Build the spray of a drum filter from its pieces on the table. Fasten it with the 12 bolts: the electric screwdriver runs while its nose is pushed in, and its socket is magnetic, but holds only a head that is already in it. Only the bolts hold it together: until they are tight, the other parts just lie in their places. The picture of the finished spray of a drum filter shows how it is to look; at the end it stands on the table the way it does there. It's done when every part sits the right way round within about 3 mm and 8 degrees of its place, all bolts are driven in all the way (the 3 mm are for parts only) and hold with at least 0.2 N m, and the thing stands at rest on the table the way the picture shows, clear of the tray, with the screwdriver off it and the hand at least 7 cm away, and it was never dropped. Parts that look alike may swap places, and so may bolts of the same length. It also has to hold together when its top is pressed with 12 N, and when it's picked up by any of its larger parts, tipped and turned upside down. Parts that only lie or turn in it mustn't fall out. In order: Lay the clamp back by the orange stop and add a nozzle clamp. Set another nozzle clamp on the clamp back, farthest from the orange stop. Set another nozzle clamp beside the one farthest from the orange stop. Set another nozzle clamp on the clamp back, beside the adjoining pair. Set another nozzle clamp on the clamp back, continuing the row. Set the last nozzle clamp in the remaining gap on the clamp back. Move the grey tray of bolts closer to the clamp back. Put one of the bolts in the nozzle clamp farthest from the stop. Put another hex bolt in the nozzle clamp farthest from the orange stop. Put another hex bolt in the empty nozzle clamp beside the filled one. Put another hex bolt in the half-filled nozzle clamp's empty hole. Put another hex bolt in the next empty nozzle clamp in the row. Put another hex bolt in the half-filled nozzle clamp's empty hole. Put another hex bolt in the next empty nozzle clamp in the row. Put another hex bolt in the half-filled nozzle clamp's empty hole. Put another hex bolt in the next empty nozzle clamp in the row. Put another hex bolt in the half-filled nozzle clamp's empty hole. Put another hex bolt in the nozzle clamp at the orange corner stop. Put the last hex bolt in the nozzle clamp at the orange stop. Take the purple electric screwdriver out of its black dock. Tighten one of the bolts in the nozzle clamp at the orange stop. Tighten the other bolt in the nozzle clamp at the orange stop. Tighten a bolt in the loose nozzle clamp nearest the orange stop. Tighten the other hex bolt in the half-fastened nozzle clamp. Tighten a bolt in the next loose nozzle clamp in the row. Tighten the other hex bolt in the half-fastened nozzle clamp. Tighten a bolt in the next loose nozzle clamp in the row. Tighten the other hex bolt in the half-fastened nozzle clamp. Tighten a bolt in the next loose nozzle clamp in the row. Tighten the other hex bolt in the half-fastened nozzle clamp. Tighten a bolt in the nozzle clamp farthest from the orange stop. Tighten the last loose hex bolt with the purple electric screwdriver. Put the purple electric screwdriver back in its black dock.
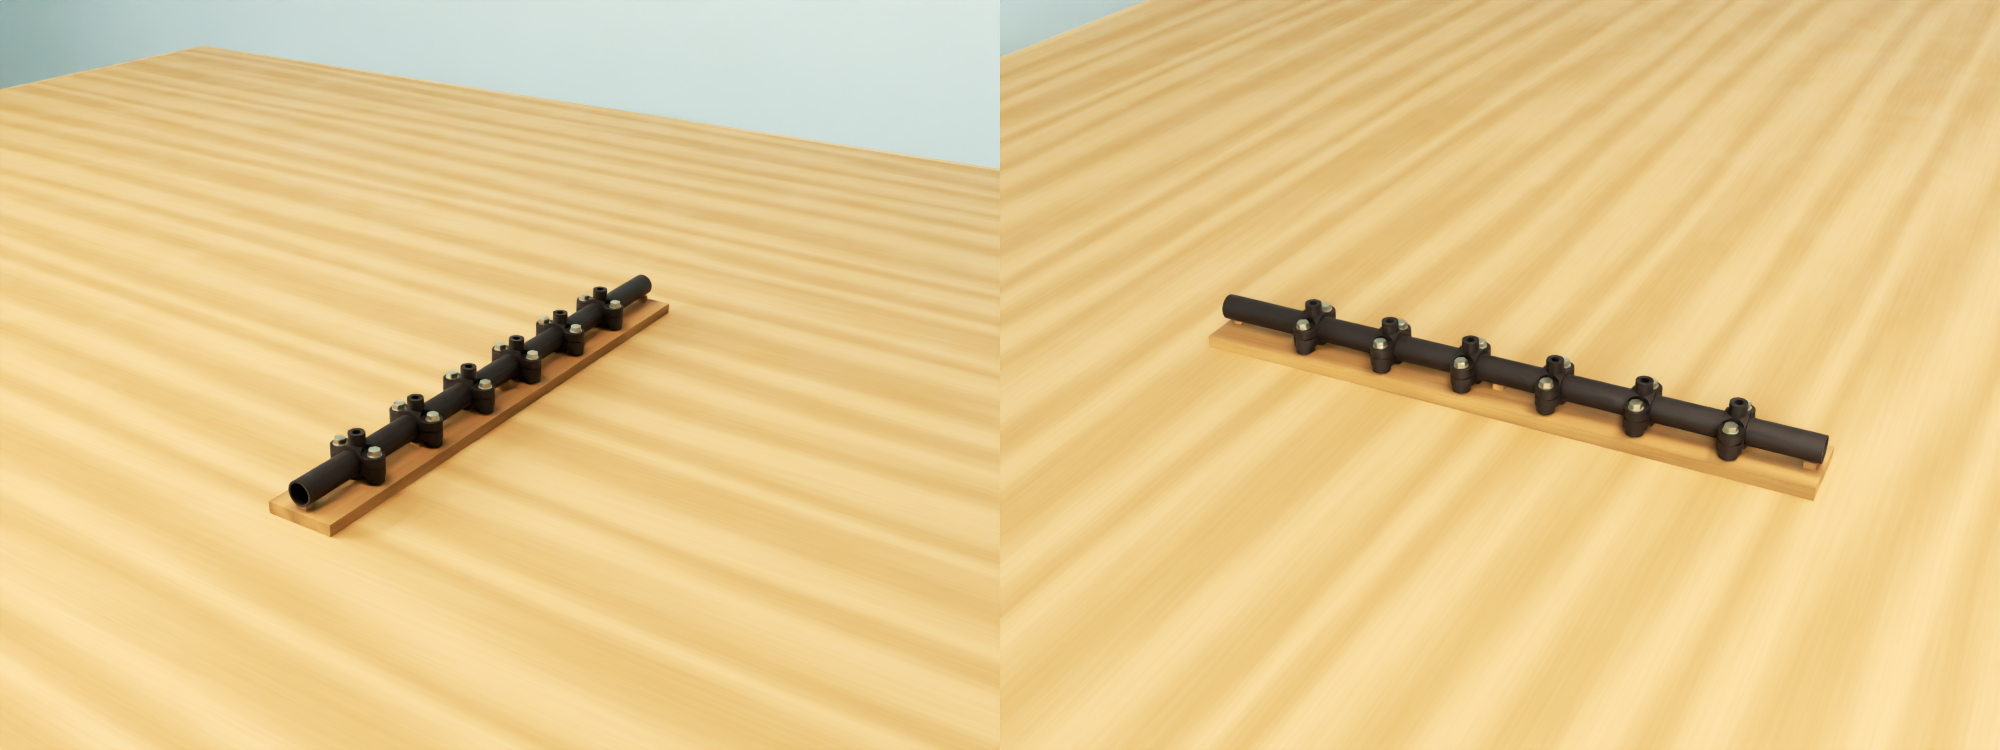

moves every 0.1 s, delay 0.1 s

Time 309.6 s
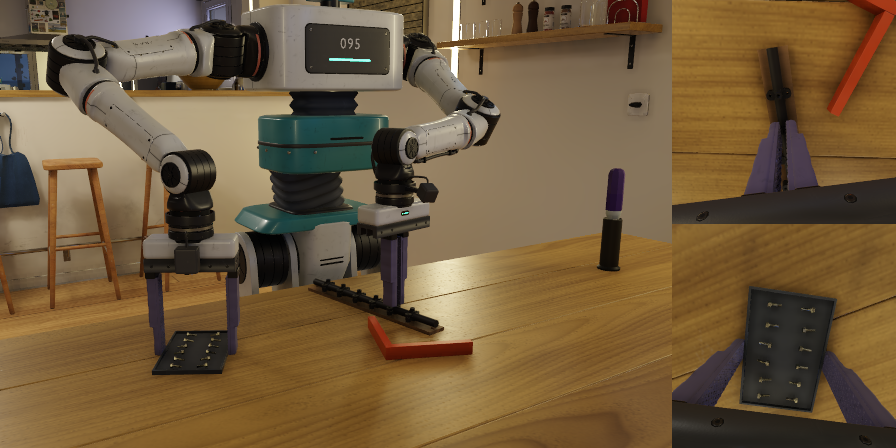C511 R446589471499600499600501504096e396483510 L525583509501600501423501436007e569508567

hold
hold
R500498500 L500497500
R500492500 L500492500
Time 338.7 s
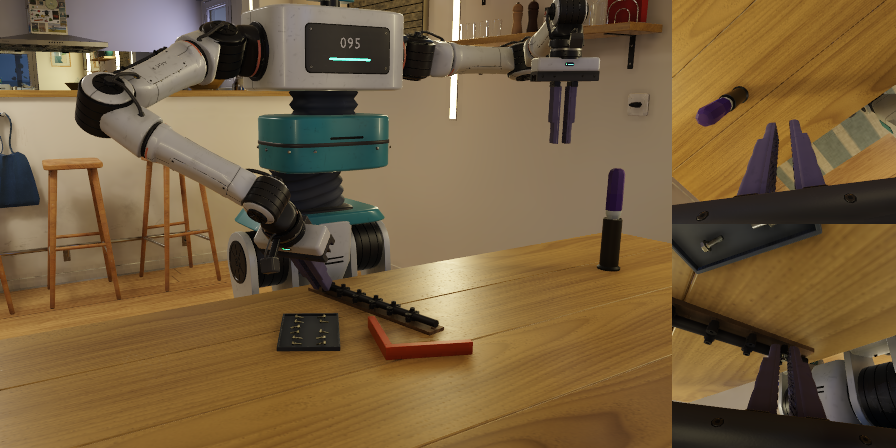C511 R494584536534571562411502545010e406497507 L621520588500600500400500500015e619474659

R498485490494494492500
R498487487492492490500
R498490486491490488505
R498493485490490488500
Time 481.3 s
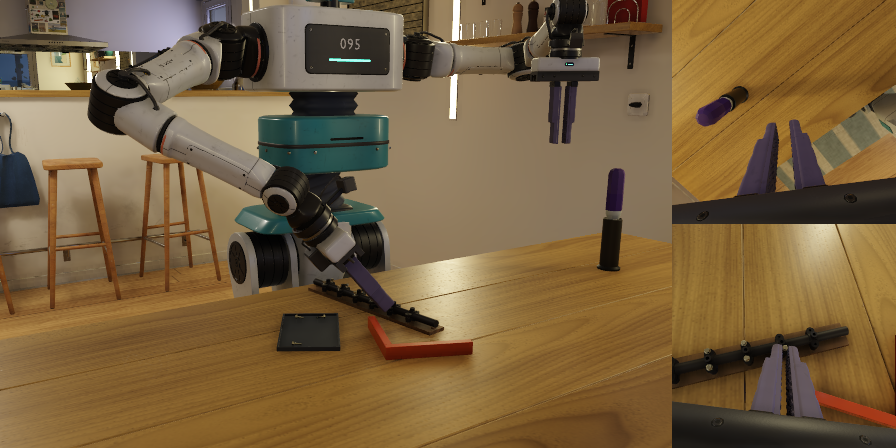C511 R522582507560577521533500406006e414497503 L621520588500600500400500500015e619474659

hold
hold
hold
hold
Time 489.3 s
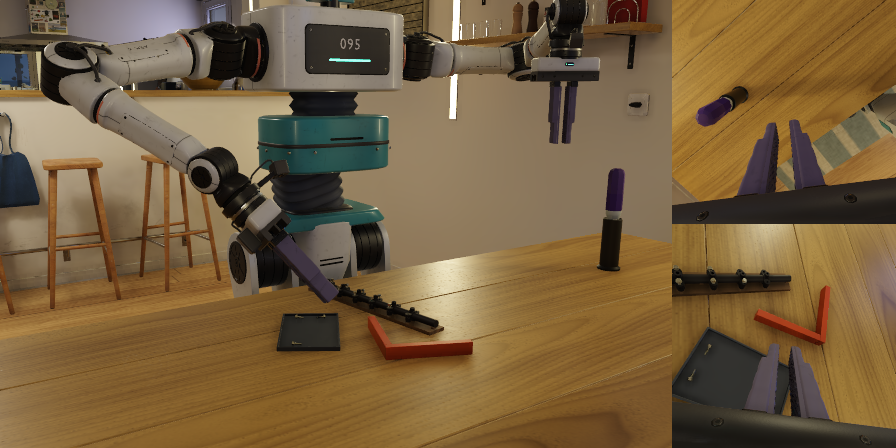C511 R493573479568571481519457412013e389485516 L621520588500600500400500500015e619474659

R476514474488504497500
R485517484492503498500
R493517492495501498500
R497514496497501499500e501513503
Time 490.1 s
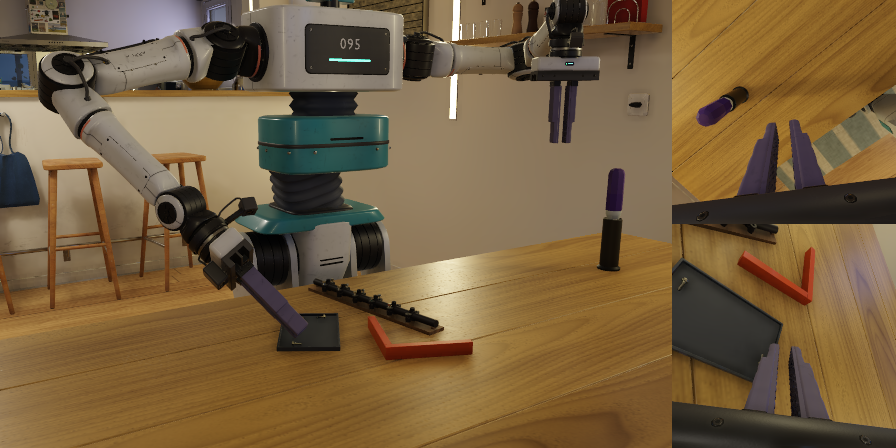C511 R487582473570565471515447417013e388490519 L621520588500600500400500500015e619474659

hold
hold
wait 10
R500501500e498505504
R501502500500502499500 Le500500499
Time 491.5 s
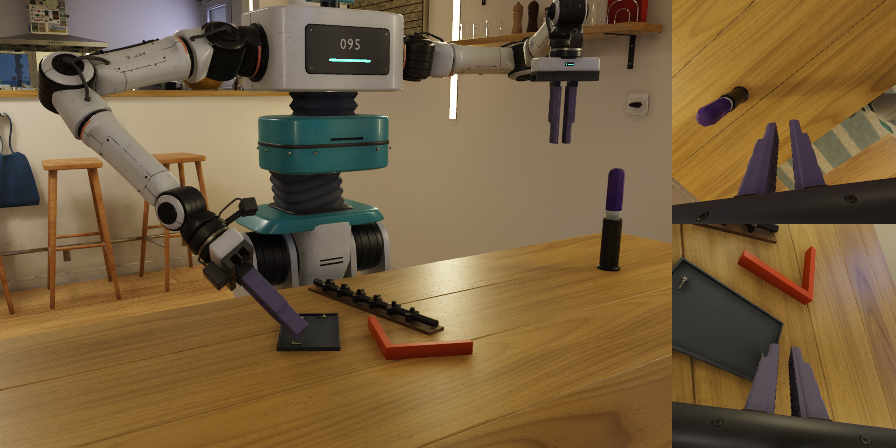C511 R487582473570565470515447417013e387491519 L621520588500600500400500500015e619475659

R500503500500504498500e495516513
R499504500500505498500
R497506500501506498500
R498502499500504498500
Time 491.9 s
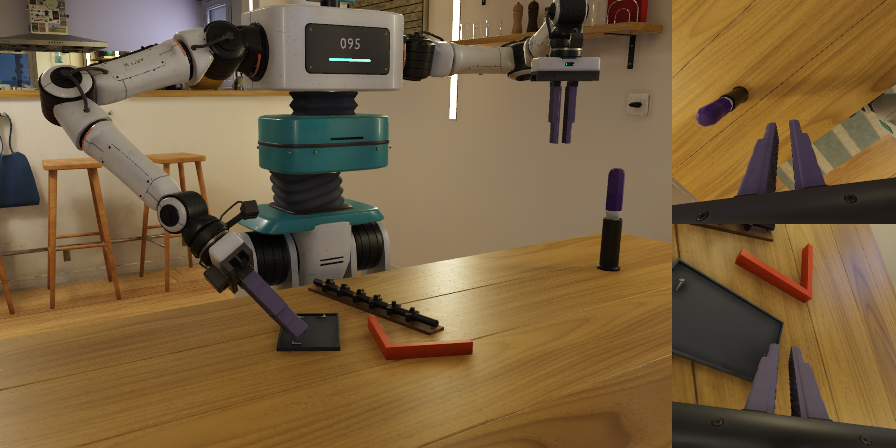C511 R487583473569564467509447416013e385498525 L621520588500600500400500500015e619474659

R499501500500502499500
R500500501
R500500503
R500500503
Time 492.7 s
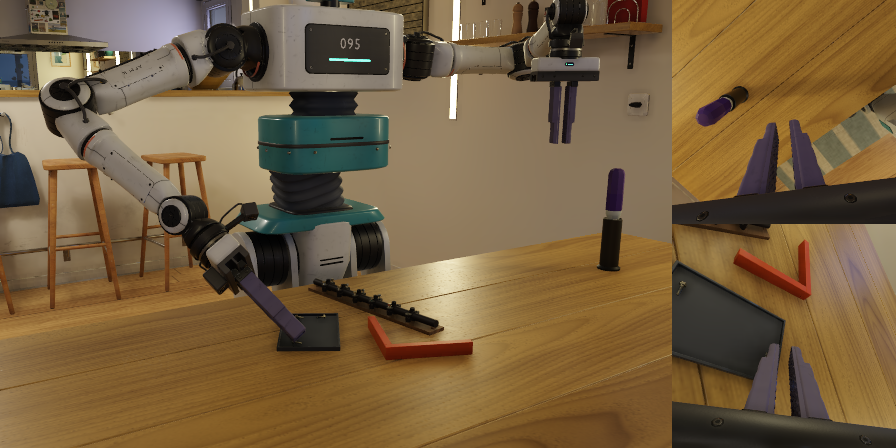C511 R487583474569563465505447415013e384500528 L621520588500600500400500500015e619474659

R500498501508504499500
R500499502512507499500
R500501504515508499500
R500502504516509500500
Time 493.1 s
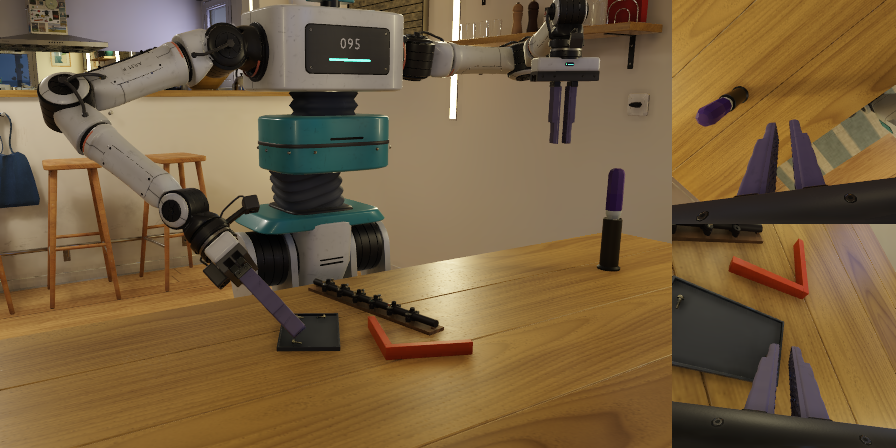C511 R487582475567568470496463407013e384497525 L621520588500600500400500500015e619474659

R499502503516510500500e503496494
R500502504516510500500
R500501503516509500500
R500502504515509501500
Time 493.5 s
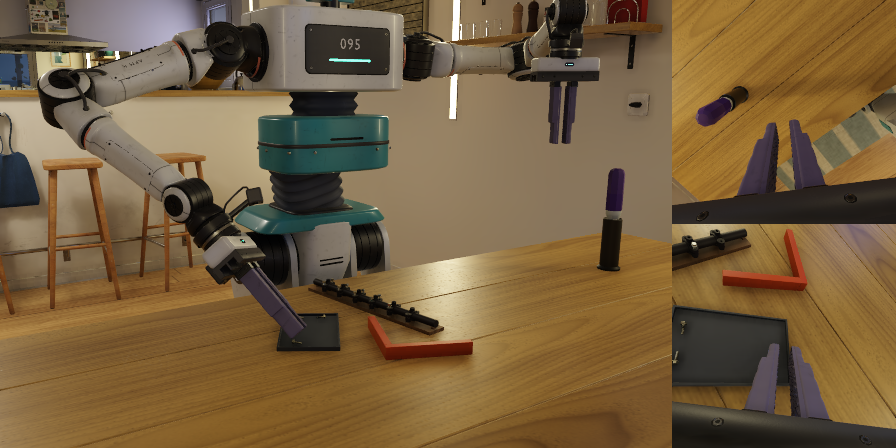C511 R487583477563574477483484403013e386496523 L621520588500600500400500500015e619474659

R499502503512508501500
R499501502507505500500
R500501501504502500500
hold
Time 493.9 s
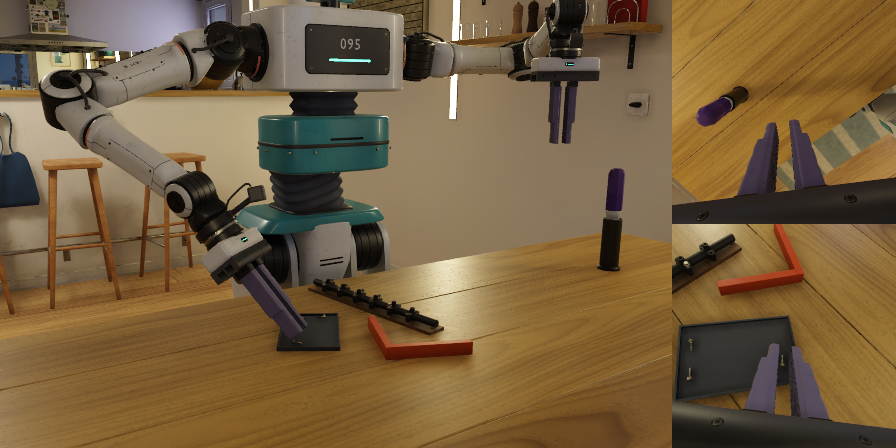C511 R486583478561577483473499404013e387497523 L621520588500600500400500500015e619474659

R500500500
hold
hold
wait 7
R499501500500498500500
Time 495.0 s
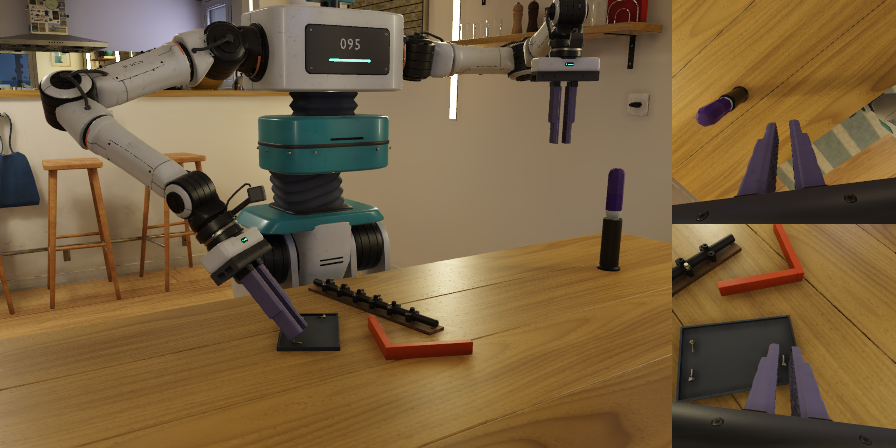C511 R486583478561577483474500404013e387497523 L621520588500600500400500500015e619474659

R499502499500495500500
R500504499500494500500
R501505499500495500500
R500505500500497500500
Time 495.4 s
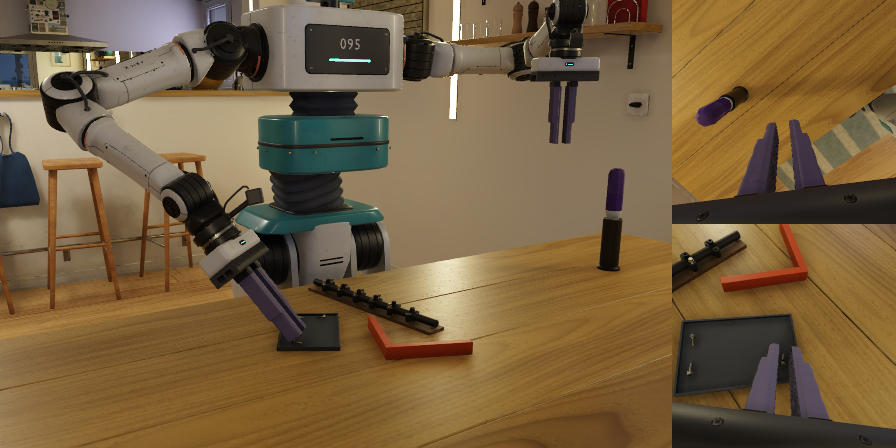C511 R486585477562578488481500402013e388498522 L621520588500600500400500500015e619474659

R500503500
R500502500
hold
hold
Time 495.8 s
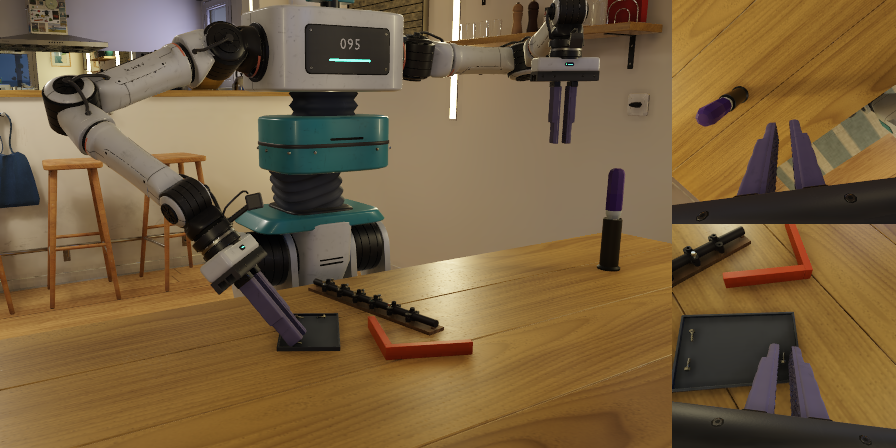C511 R486586477562577488482500402013e388499522 L621520588500600500400500500015e619474659

R500501500500500500487
hold
hold
hold
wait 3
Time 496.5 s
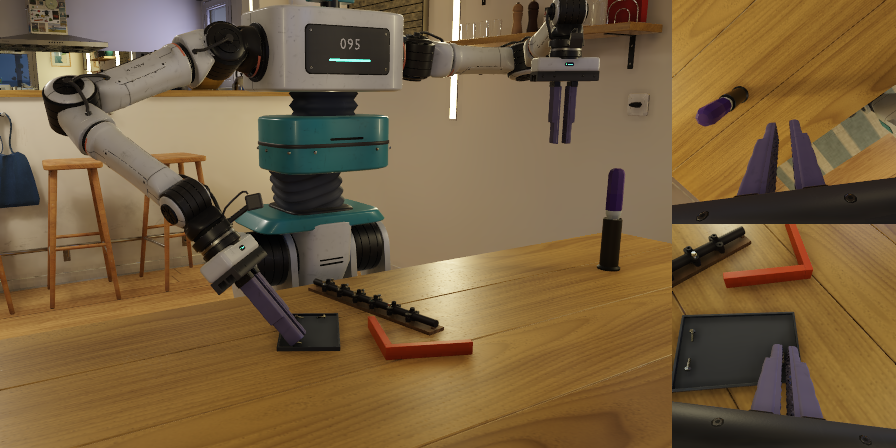C511 R486586478562577488482500402006e388499522 L621520588500600500400500500015e619474659

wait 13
R500498499
R500494499499500501500
R502488501497498503500
R505483505495496507500
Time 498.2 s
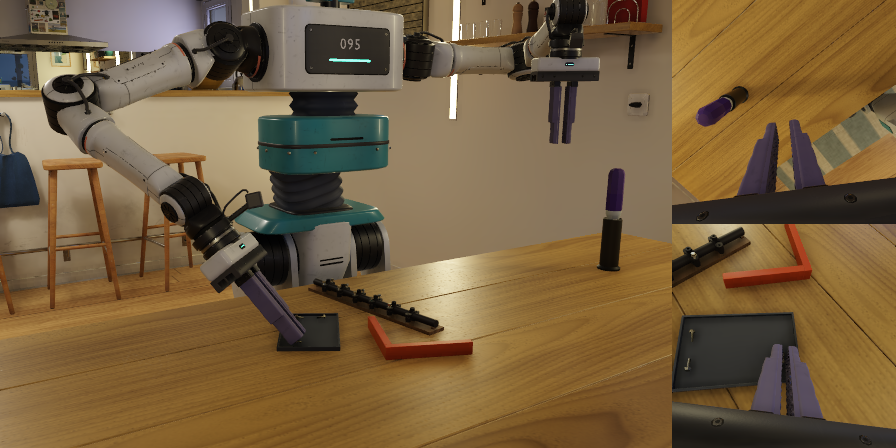C511 R487583478561578487483497401006e387497522 L621520588500600500400500500015e619474659

R509483508493495510500
R512486510491493512500
R515490511490492513500
R516492512490492514500
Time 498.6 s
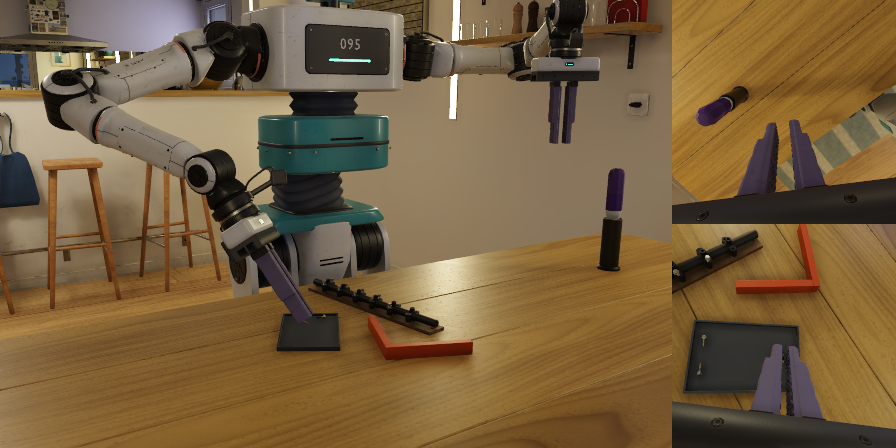C511 R491578481549585483493484401006e390498519 L621520588500600500400500500015e619474659

R517494514490493515500
R518496515491492515500
R518497514492492514500
R517497514492492514500
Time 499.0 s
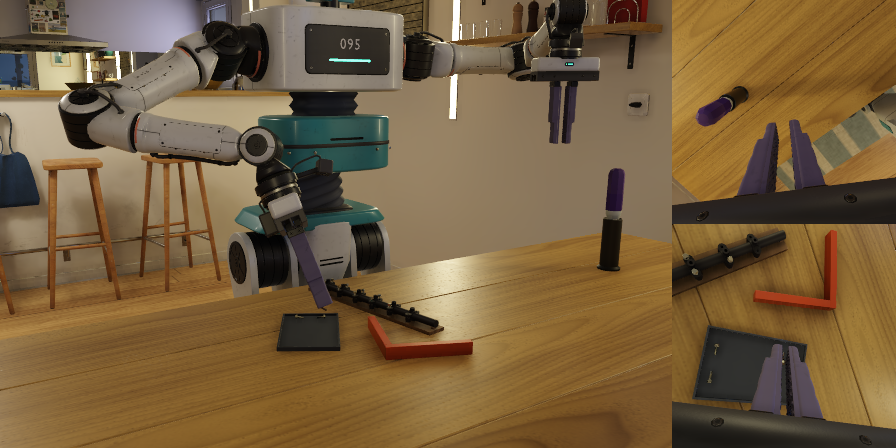C511 R499575488530592474512469406006e403508514 L621520588500600500400500500015e619474659

R517498514493492515500
R517498514493491516500
R517499514494491516500
R517499514494492516500
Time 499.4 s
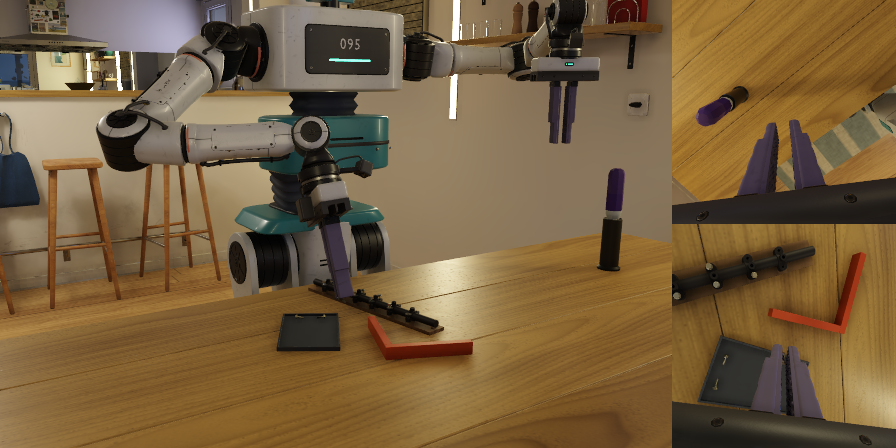C511 R506575494515593468529465411006e422515508 L621520588500600500400500500015e619474659

R517498515495492516500
R517497515495491516500e551495490
R517498514495491516500e552484488
R516498513496492516500e552481492
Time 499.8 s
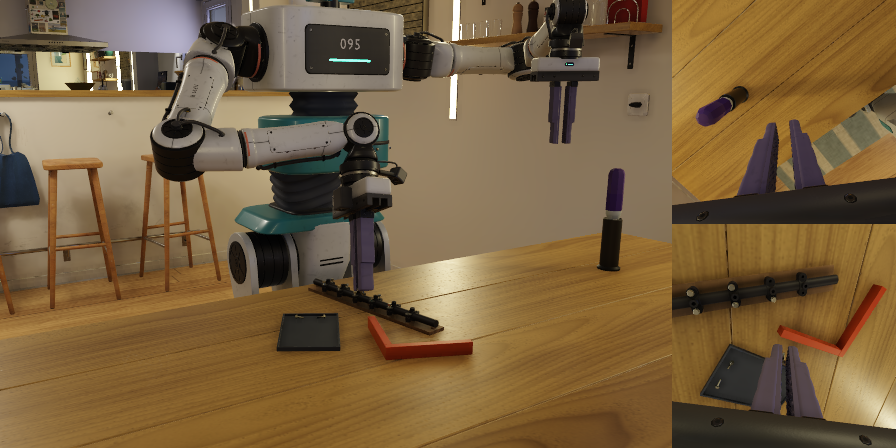C511 R513574500496592460549467419006e445513504 L621520588500600500400500500015e619474659

R516499514497492516500e552480497
R517500514498492516500e553479501
R517501514498493516500e552479506
R516502514498493516500e551481512
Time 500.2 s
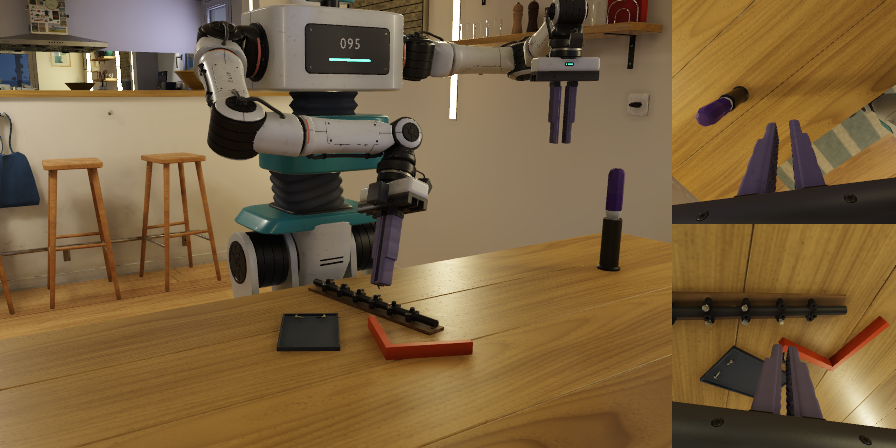C511 R520574506479586454566478428006e469504504 L621520588500600500400500500015e619474659

R515505513499492516500e547484518
R513511511500493516500e543490522
R509514508500494514500e535495522
R505515504500496509500e523498517
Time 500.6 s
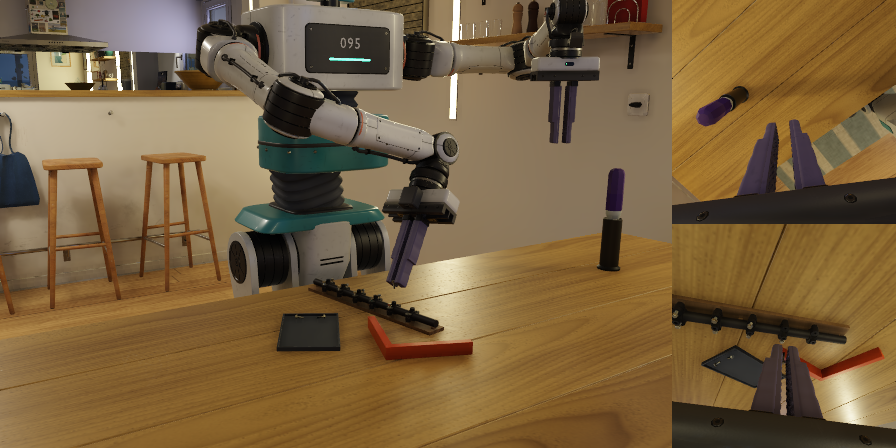C511 R526578511462578450576495436006e489499514 L621520588500600500400500500015e619474659

R503513501500498504500
R500509501500499501500e505500505
R500504501500499500500
R500501500
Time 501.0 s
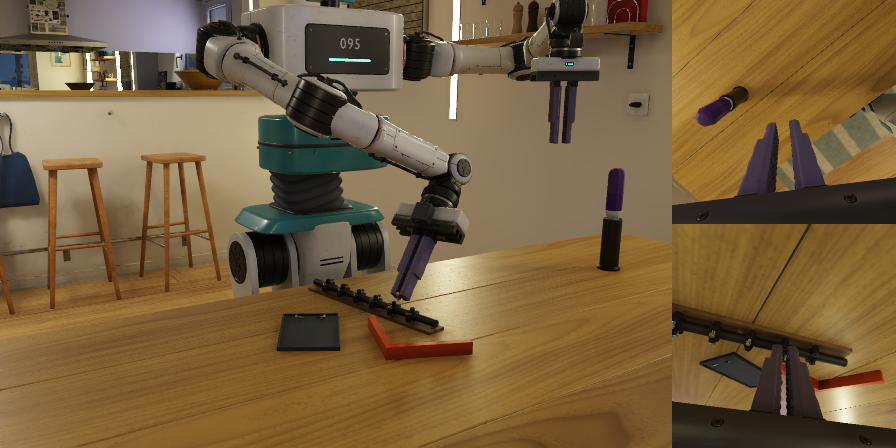C511 R527582512459575448579500438006e492499517 L621520588500600500400500500015e619474659

hold
R500500500
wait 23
R500501500
R500502500
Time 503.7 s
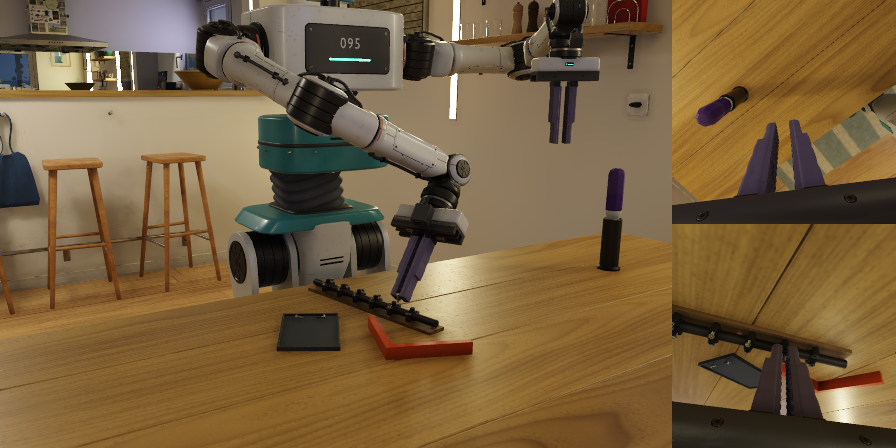C511 R527583512459575448579500438006e492499517 L621520588500600500400500500015e619474659

R500503500
hold
R500502500
R500502500
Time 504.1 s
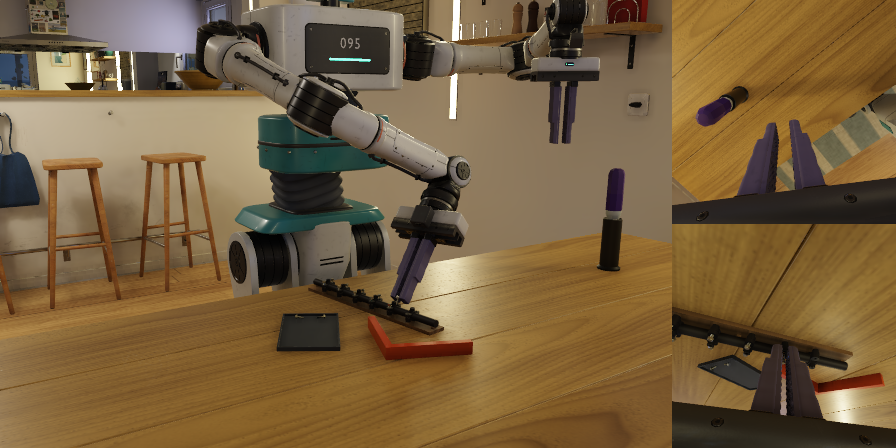C511 R527583512459575448579500438006e492500517 L621520588500600500400500500015e619474659

R500502500
R500502500
hold
R500501500
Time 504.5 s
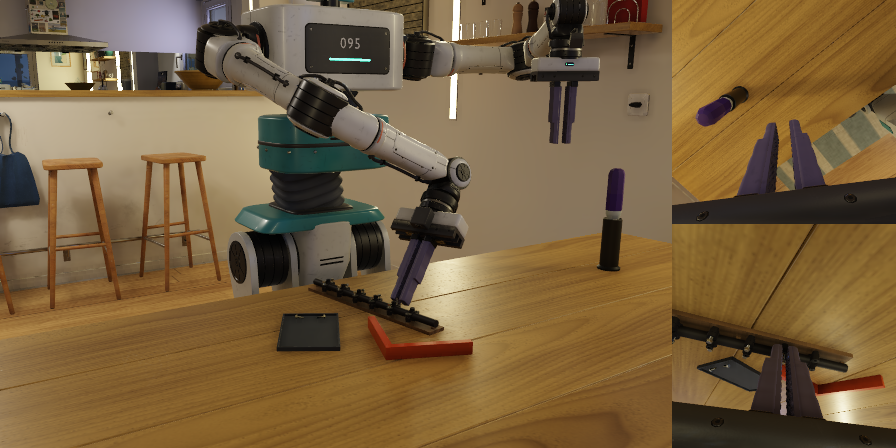C511 R527584512459575448579500438006e492500517 L621520588500600500400500500015e619474659

hold
hold
hold
hold
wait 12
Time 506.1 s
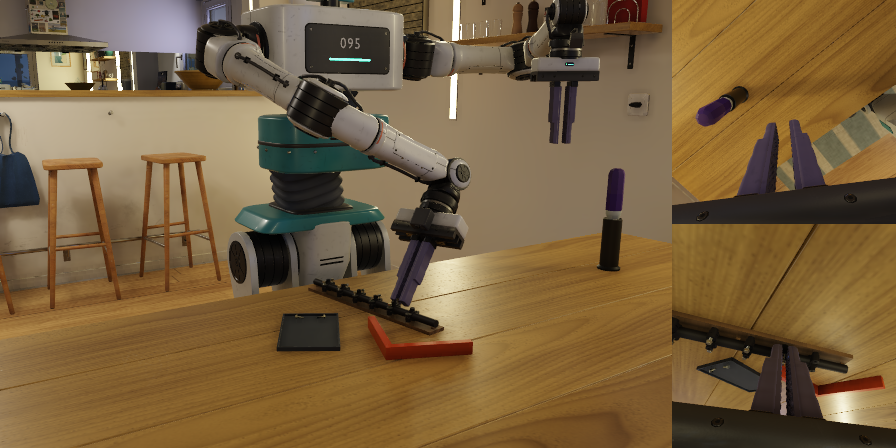C511 R527584512459575448579500438006e492500517 L621520588500600500400500500015e619474659

hold
hold
hold
hold
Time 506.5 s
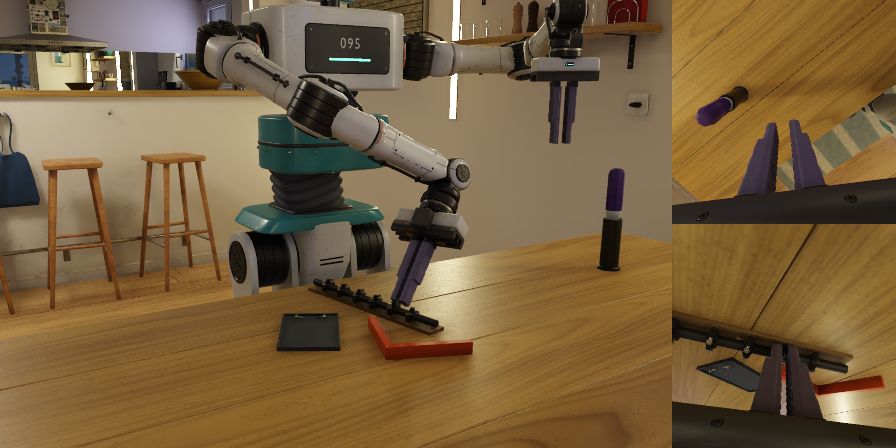C511 R527584512459575448579500438006e492500517 L621520588500600500400500500015e619474659

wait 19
R500501500
R500502500500500500514
R500501500500500500504
hold
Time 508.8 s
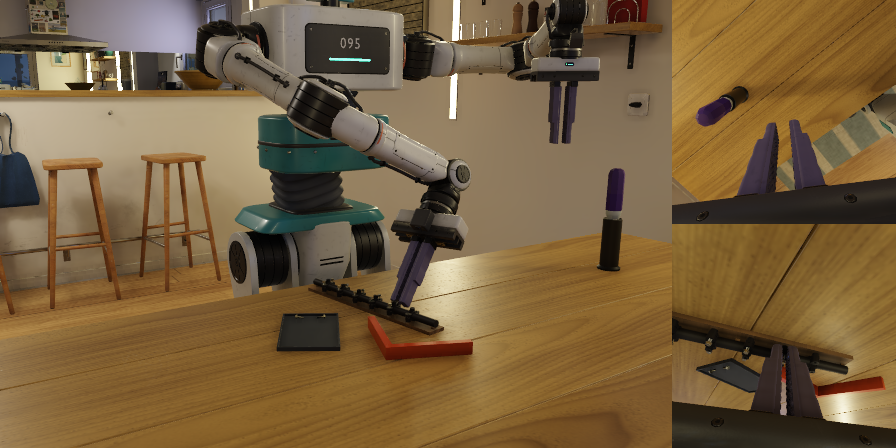C511 R527585512459575448579500438007e492500517 L621520588500600500400500500015e619474659

R500500500
hold
hold
R500498501
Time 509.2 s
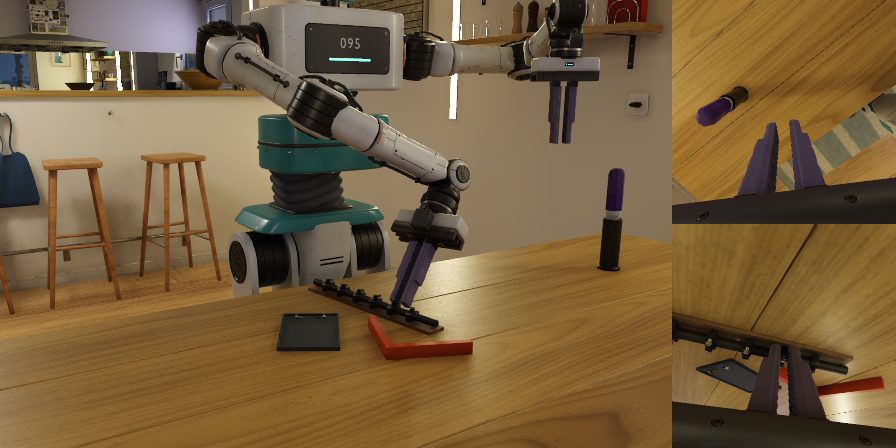C511 R527585512459575448579500438010e492500517 L621520588500600500400500500015e619474659

R501493502
R500487503502503500500
R496481504506507499500e496483489
R489480503509510499503e492476482
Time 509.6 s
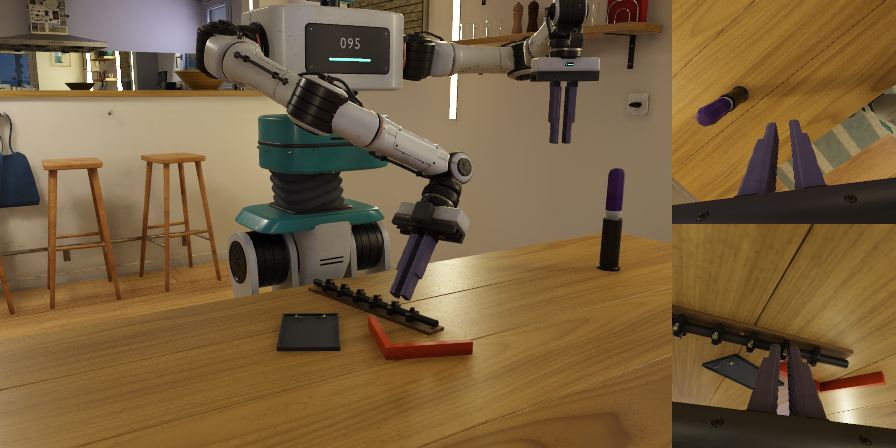C511 R526578514457579456574503433010e491496515 L621520588500600500400500500015e619474659

R481484502511513499500e486476479
R476490500512515500500
R473493498512515501500
R472496498512515502500
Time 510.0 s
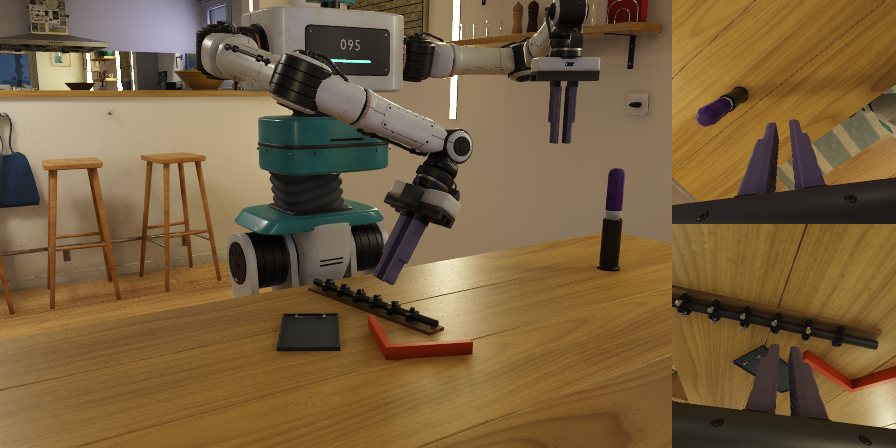C511 R517574514451584477561514422013e482490506 L621520588500600500400500500015e619475659

R473497497512515502500e475495485
R473499497511515503500e479492488
R473500496510515504500
R473500496511515505500
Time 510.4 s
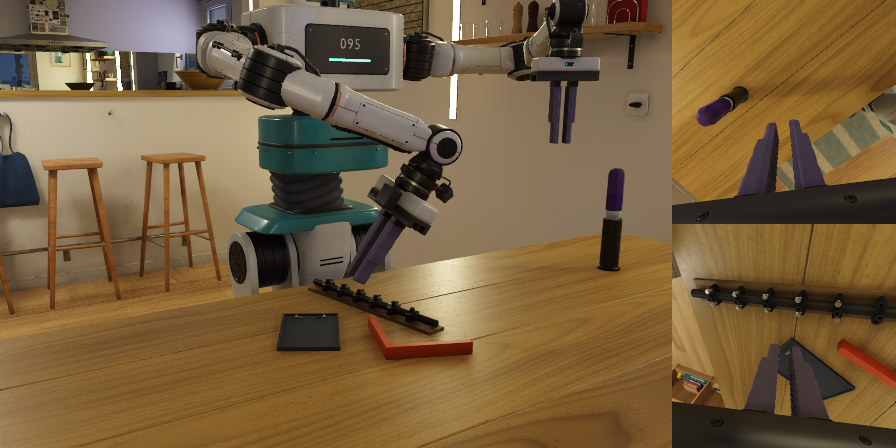C511 R504573512445583507538533413013e472488500 L621520588500600500400500500015e619474659

R474502496511514506500
R476505497510514507500
R478510497510514507500
R483514497509512507500
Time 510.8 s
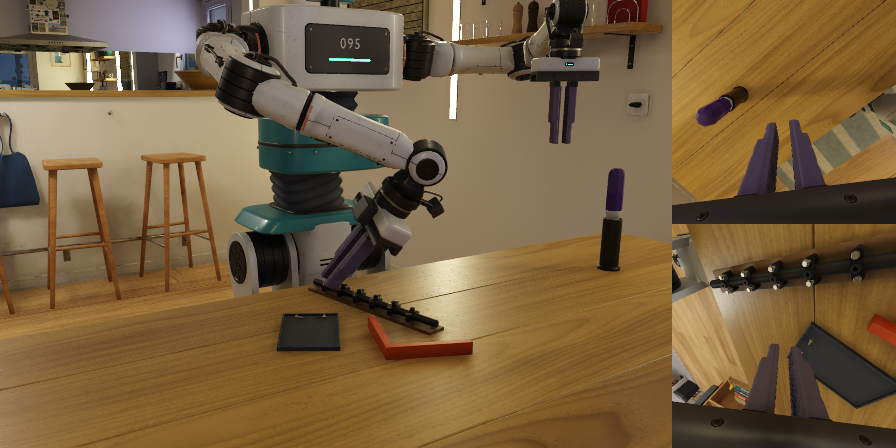C511 R494576510441574533515550414013e465493499 L621520588500600500400500500015e619474659

R490516498506508506500
R496515499503505504500
R499511500
R500506500500500500500
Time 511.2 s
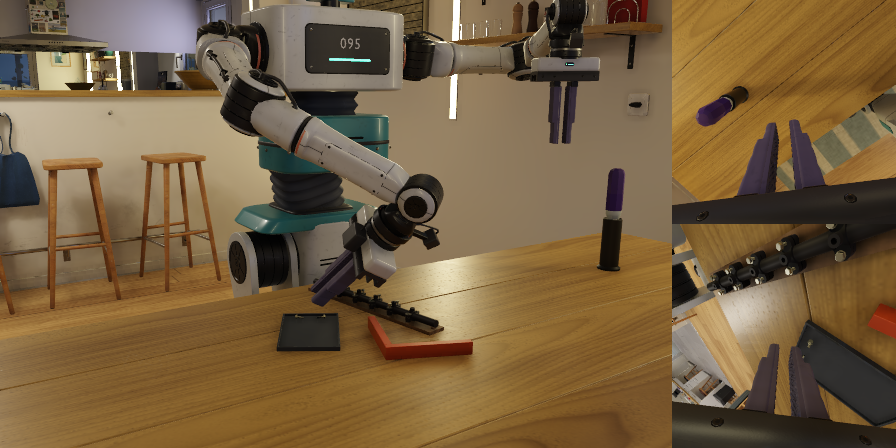C511 R492581510440569540506554416013e467499502 L621520588500600500400500500015e619474659

hold
hold
hold
hold
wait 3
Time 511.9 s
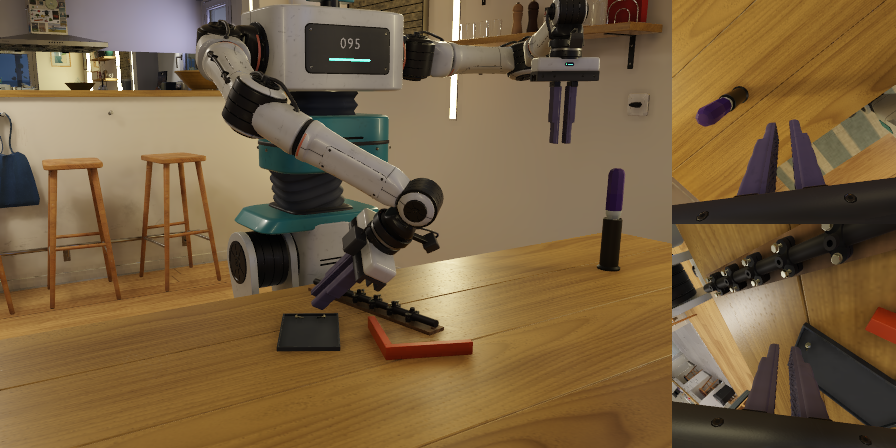C511 R492582510440569540507554416013e468499502 L621520588500600500400500500015e619474659

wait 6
R500501500
R500502500
R500503500500501501500
R500504500500502501500
R501504500500502501500
